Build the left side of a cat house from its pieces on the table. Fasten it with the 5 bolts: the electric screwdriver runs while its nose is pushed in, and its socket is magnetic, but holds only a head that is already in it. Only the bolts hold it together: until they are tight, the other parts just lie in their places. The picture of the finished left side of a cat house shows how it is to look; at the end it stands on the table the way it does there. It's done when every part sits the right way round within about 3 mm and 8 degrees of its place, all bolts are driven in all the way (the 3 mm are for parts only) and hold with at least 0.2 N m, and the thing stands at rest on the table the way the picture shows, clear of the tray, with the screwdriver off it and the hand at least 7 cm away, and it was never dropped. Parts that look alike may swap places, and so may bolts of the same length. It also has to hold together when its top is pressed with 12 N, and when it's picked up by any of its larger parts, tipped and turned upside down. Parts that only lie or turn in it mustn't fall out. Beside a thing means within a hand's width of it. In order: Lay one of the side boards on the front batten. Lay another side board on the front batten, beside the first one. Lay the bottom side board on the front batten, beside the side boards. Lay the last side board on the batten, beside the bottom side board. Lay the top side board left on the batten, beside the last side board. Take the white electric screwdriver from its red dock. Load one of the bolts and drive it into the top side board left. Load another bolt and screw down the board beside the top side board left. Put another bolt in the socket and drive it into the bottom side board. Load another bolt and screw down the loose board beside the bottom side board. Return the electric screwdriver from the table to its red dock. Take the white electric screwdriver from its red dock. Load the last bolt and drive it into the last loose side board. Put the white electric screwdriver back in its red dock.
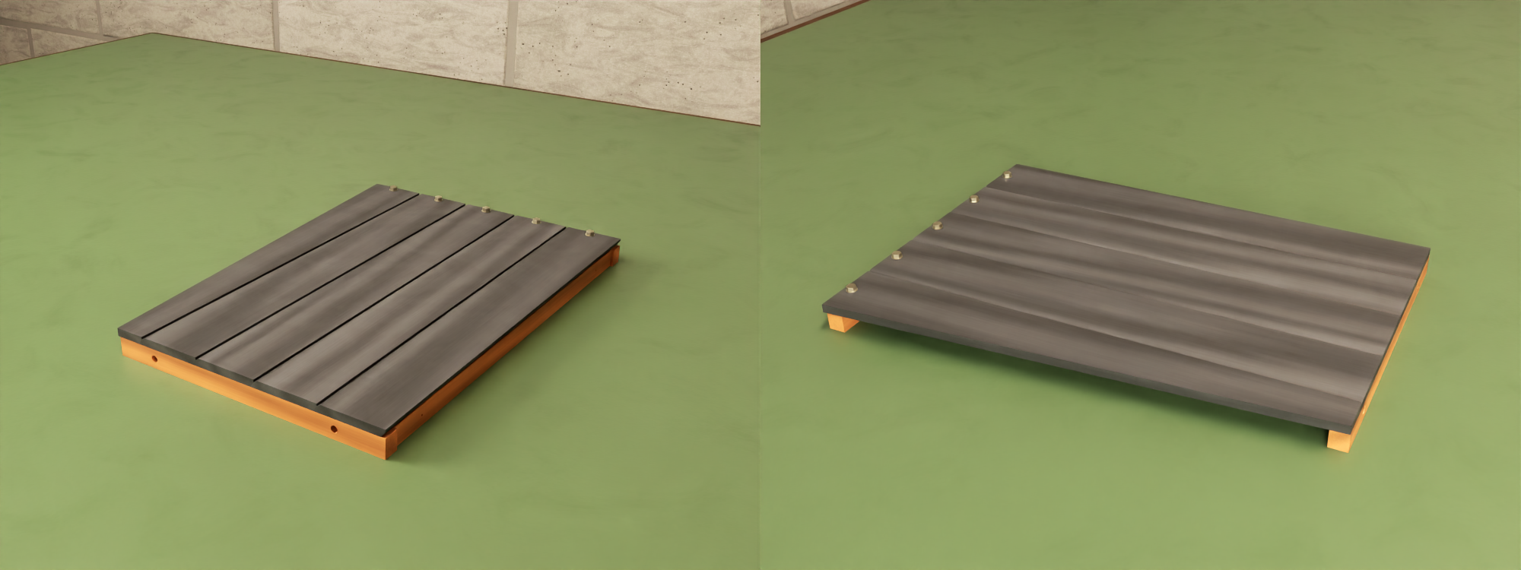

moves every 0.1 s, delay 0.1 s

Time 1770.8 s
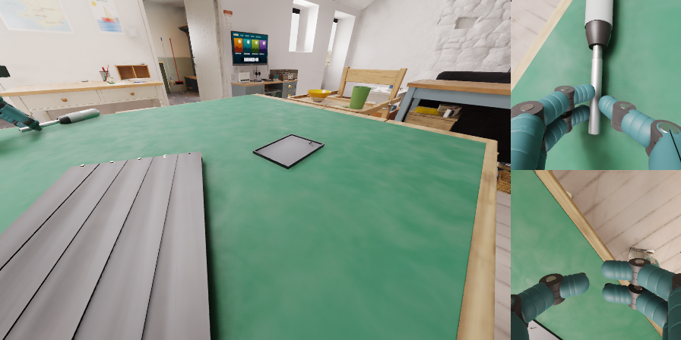C533 R597505306500600500513500401010t500486630i512513631m488513631e633440240 L339539365494584555592526471004t500511644i512491645m488488646e371477265

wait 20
Li500500501
hold
hold
hold
Li500501499
hold
hold
hold
hold
hold
hold
L500500500
L500500496i500501500
L500500492
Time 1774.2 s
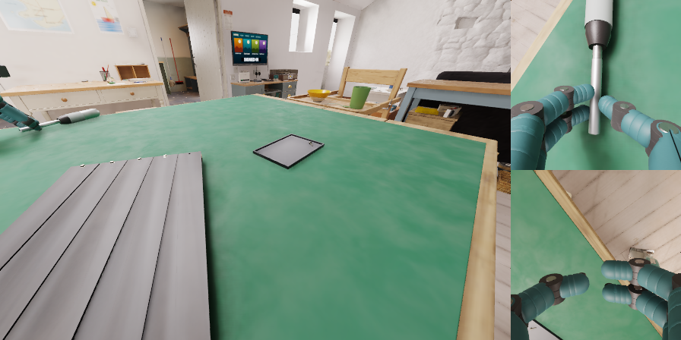C533 R597505306500600500513500401010t500486630i512513631m488513631e633440240 L339539365494584555592526471004t500511644i512491646m488488646e370477264

L499499490t500496499
L500499489i500502499m500502500
L501499489
L501500488
